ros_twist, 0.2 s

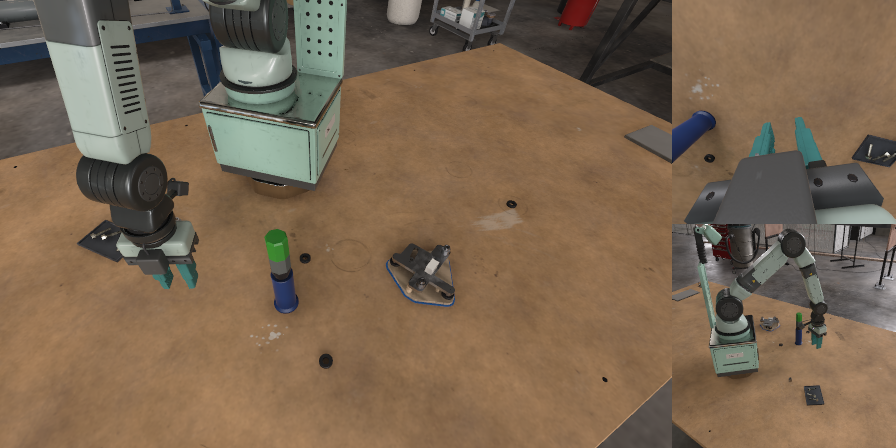R 416 -16 97, 1 0 -100, 33 -95 1, 32. Camera 656 319 605, -65 -16 -75, -27 96 3

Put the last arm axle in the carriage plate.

twist: {linear: {x: -0.122, y: -0.199, z: -0.038}, angular: {x: 0.02, y: -0.01, z: -0.06}}
gripper: {position: 0.032}
